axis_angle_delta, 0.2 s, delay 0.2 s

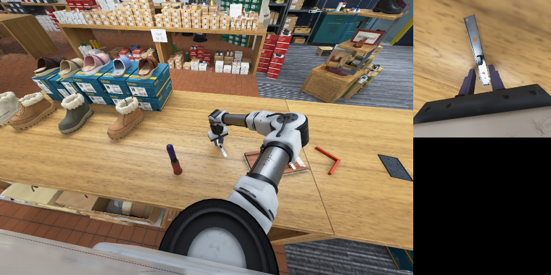R 788 19 16, 7 -12 -99, -52 84 -14, 30. Base. Head 9 50. Camera 246 12 705, 64 10 -77, 16 -99 0

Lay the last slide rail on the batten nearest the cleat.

position: 0.0 0.0 -0.3; rotation: 0.85 0.52 0.01 7.8
base: 0.0 0.0 0.0
